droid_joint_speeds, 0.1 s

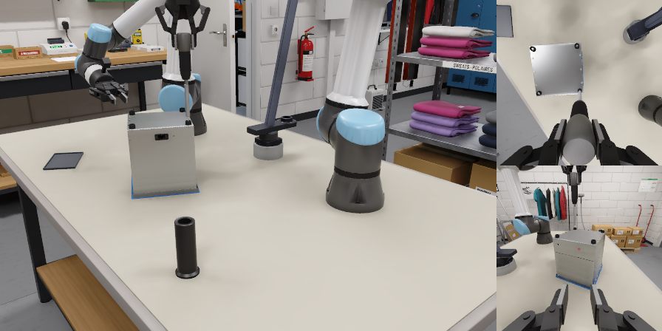R joints -43 -6 132 59 45 16, 381 -306 957, 0 96 -28, 100 0 1, 30. L joints 30 -9 90 81 91 92, 359 93 1167, 1 1 -100, -88 47 -1, 34. Camera 965 1124 1275, -58 -74 -35, -79 62 0

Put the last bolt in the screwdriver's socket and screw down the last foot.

[0.00, 0.00, 0.00, 0.00, 0.00, 0.00, 0.65, 0.00, -0.01, 0.03, 0.02, 0.00, 0.00, 0.72]
